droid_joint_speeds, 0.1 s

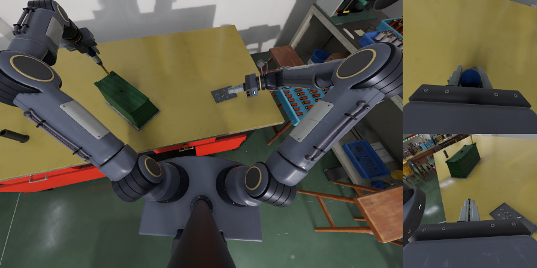R joints 13 39 -2 94 48 69 62, 494 -119 942, 1 90 -43, 97 -11 -20, 2. L joints 33 37 16 50 -32 58 6, 618 557 1028, 43 22 -88, 44 -90 -1, 36. Torso joints 480. Base. Camera 31 3 1470, 39 2 -92, 5 -100 0

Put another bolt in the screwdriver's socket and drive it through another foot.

[0.33, 0.03, 0.35, 0.38, 0.39, 0.24, -1.00, 1.00, 0.00, 0.01, 0.00, -0.01, 0.00, 0.00, 0.00, 1.00, 0.000, 0.000, 0.000, 0.00]
